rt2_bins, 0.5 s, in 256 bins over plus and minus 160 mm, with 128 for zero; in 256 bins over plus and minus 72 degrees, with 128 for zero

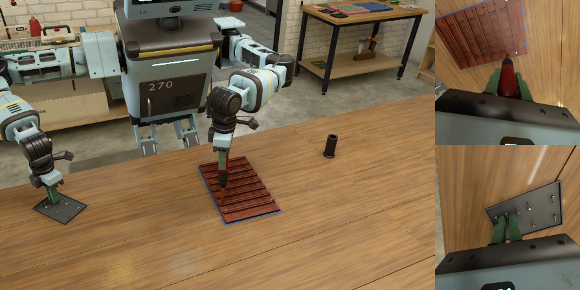R 339 -493 781, 0 0 -100, 84 55 0, 9. L 559 28 948, 0 0 -100, 87 -50 0, 30. Base. Camera 1350 -306 1604, -76 30 -57, 36 93 1

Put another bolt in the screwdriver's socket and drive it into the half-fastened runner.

0 128 128 122 128 128 128 255 128 128 127 128 128 128 254 128 128 128
